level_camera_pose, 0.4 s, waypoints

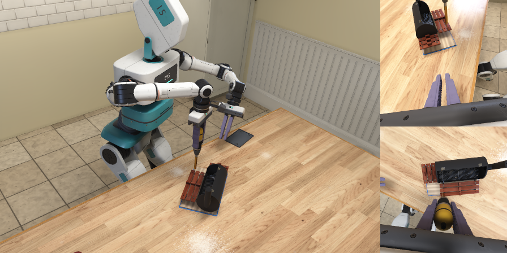R 86 882 1212, 0 100 0, -48 0 -88, 36. L 224 1003 1433, -24 80 -56, -92 0 40, 11. Base. Camera 1094, 3 55 83, 100 -6 0
R521721553500600500452500412036 L556751608476580444408500540011 B500500500

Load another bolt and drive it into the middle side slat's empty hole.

R521721553500600500452500412026 L562754614494597476403500524010
